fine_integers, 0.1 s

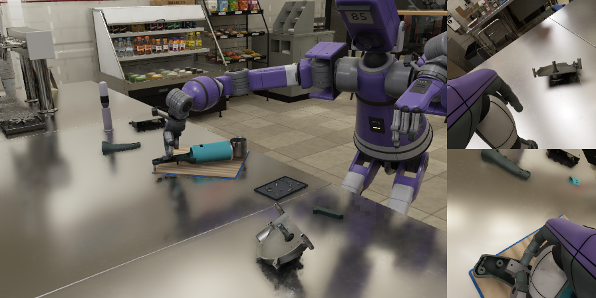R 535 -548 43, 24 12 -96, -54 -81 -24, 3, tips 18 34 107, 18 58 108, 6 45 63, -10 43 55. L 510 229 259, 0 -1 -100, -98 17 0, 31, tips 15 -15 124, 15 -78 126, 6 -43 74, -10 -40 66. Base. Camera 1457 489 572, -72 -61 -34, -64 77 -2
53514,-54783,4328,-28018,8749,-2906,278,1765,3353,10659,1832,5756,10805,610,4506,6263,-1002,4283,5547,51033,22884,25896,20150,-24010,69,3075,1476,-1507,12445,1462,-7827,12564,641,-4336,7382,-991,-4040,6573,0,0,0

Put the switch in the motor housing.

53529,-54775,4281,-28019,8751,-2906,0,1834,4111,10200,1927,5050,10454,613,4424,6331,-998,4201,5613,51072,22899,25869,20150,-24008,61,3058,1477,-1486,12443,1464,-7840,12565,642,-4337,7392,-994,-4057,6502,2,-15,-2
